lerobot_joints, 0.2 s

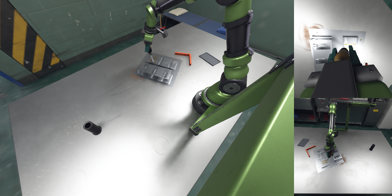R joints -19 28 -17 91 -12 55 -51, 506 30 147, 26 -8 -96, 61 -76 23, 37. Camera 31 455 531, 39 -35 -85, -66 -75 0
{"j1.pos": -18.5, "j2.pos": 27.9, "j3.pos": -16.7, "j4.pos": 91.4, "j5.pos": -12.0, "j6.pos": 54.7, "j7.pos": -51.2, "grip.pos": 40}

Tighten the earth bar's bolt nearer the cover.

{"j1.pos": -18.6, "j2.pos": 27.4, "j3.pos": -16.7, "j4.pos": 90.9, "j5.pos": -12.2, "j6.pos": 55.6, "j7.pos": -51.4, "grip.pos": 29}
